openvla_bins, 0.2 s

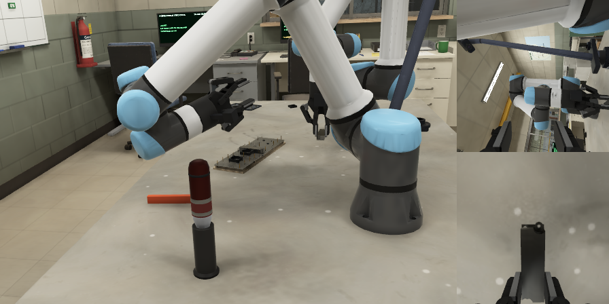R 291 -73 1418, 5 95 31, 95 5 -32, 23. L 36 -143 1115, 78 -45 43, 26 86 43, 46. Camera 463, -5 -95 -31

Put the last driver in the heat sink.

106 123 135 126 85 114 51 128 128 128 128 128 128 137
